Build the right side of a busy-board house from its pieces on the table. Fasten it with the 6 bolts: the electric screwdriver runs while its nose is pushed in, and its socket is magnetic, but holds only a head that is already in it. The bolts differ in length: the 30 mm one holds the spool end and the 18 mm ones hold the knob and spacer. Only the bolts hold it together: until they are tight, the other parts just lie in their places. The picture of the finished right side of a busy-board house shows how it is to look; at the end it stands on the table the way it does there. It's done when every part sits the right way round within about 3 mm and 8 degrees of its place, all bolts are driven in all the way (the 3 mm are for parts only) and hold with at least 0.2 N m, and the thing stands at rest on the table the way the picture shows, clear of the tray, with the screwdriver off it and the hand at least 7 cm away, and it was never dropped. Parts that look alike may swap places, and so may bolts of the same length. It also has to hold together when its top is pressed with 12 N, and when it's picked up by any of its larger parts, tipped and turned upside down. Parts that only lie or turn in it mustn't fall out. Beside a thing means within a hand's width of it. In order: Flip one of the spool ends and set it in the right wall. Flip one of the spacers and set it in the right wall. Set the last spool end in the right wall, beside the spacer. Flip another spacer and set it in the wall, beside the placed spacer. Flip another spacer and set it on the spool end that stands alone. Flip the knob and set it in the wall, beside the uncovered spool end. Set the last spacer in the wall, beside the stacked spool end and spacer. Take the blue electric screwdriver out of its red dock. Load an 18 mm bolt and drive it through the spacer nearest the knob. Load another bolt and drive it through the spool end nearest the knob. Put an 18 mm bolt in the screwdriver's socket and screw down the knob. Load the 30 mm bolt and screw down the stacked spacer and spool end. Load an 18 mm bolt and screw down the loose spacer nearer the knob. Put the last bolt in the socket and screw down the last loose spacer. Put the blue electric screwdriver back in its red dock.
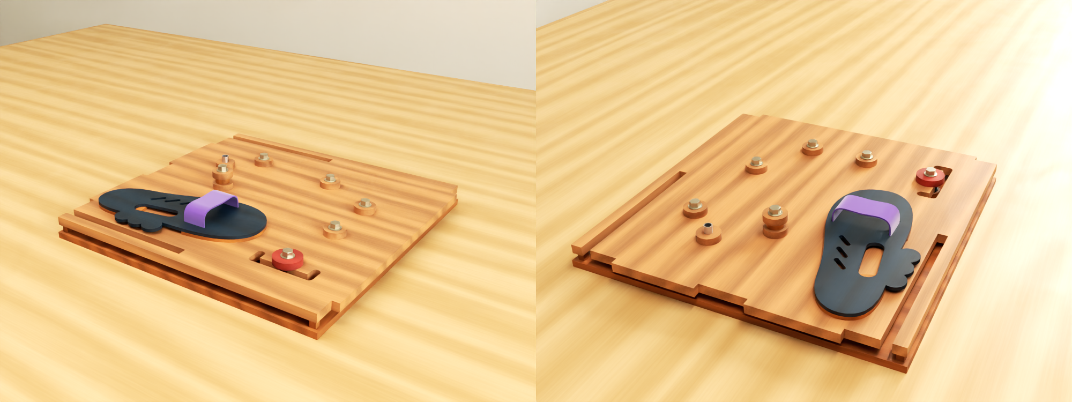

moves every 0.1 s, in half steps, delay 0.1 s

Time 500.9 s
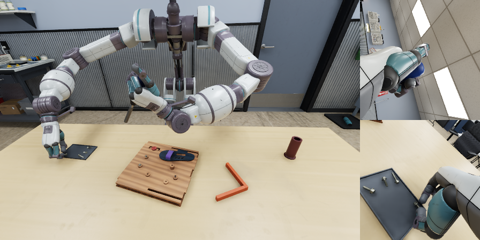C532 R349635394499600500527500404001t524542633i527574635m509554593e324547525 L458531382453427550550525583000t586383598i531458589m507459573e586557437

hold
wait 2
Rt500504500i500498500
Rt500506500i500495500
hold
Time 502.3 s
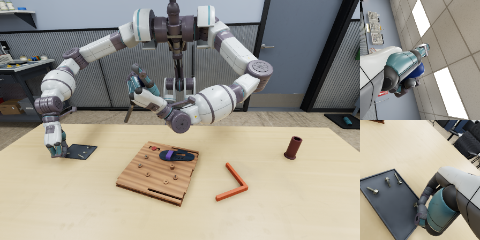C532 R352636395499600500527500404000t524550633i528566635m509554589e324546526 L458531382453427550550525583000t586383598i531458589m507459573e586557437

R519500511m500500496
R519500509m500500496
R519500511m500500496
R519502511
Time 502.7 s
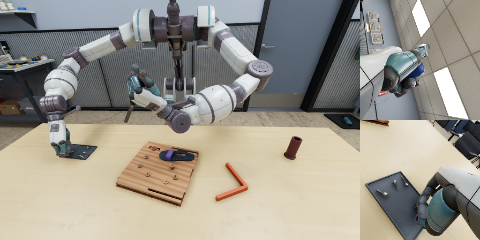C532 R356635397499600500527500404000t524550633i528566635m509554584e324545527 L458531382453427550550525583000t586383598i531458589m507459573e586557437

R519502511m500501498
R521502511
R517502511m500501499
R515502507t501502499i500498499
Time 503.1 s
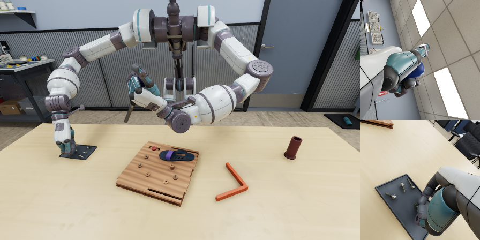C532 R360635400499600500527500404000t524550633i528566635m509555581e323545529 L458531383453427550550525583000t586383598i531458589m507459573e586557437

R506502504t501499500i500501500m500499504
Rt500494500i499506500m500499509
Rt500493501i499508500m500498510
Rm499500507
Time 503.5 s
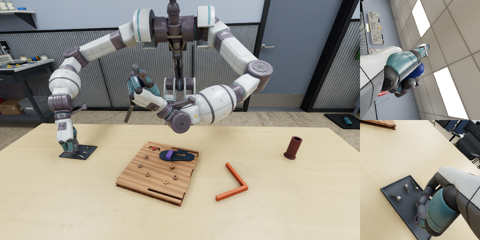C532 R361636400499600500527500404000t524546633i527570635m509554588e323545529 L458531382453427550550525583000t586383598i531458589m507459573e586557437

Rt500497500
hold
Rt500499500
R496496500
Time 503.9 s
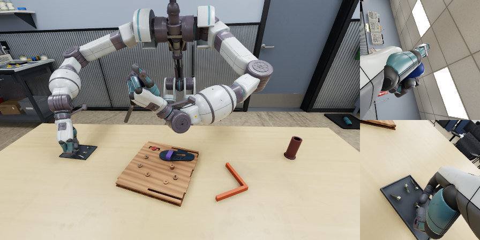C532 R361636400499600500527500404001t524542633i527574635m508554592e323545529 L458531382453427550550525583000t586383598i531458589m507459573e586557437

R488488497
R482480495
R480476495
R484480495
